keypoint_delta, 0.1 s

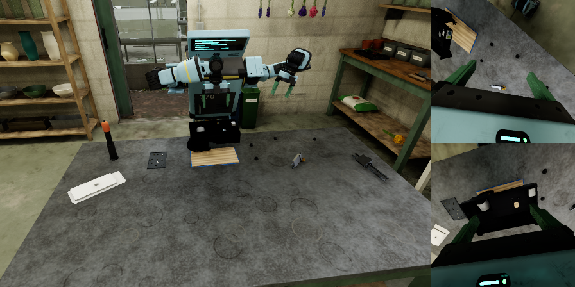R 1 537 1219, 0 100 0, 99 0 11, 110. L 370 539 1372, -33 93 -15, 81 36 46, 110. Base. Camera 1593, 0 54 84, 100 0 0

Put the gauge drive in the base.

R500501500 L497508494488501501489492507 B500500500
